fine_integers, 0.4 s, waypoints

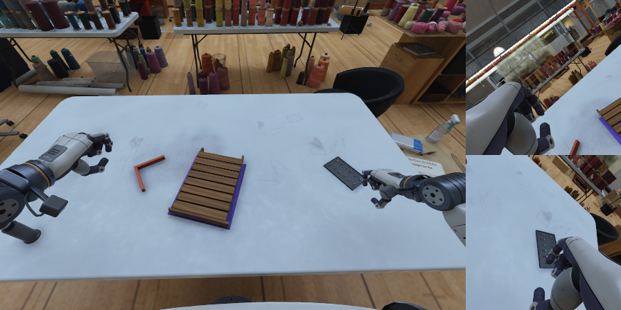R 419 -449 129, 0 0 -100, 100 0 0, 26, tips 16 18 107, 16 76 107, 6 44 75, -10 40 66, -21 39 59. L 469 300 301, 54 -20 -82, -77 28 -57, 5, tips 18 -33 106, 18 -62 108, 6 -44 74, -10 -40 66, -21 -39 60. Base. Head -3 49. Camera 127 -3 684, 65 -3 -76, -5 -100 0
41911,-44887,12931,-22247,-22153,-62,2643,1635,1831,10670,1617,7584,10746,643,4363,7455,-991,4032,6586,-2116,3884,5947,46867,29977,30073,-15501,22240,-7029,502,1787,-3265,10600,1793,-6163,10805,649,-4371,7383,-959,-3970,6627,-2124,-3895,5950,0,0,0,-466,8620

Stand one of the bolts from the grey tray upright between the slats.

41928,-44895,12894,-22243,-22153,-13,2628,1651,1815,10677,1619,7589,10741,642,4369,7444,-1011,4055,6589,-2085,3960,6010,46862,29961,30094,-15493,22227,-7047,494,1790,-3247,10604,1800,-6178,10713,644,-4303,7353,-958,-3971,6639,-2111,-3865,5907,-293,-8919,-2512,-466,8620
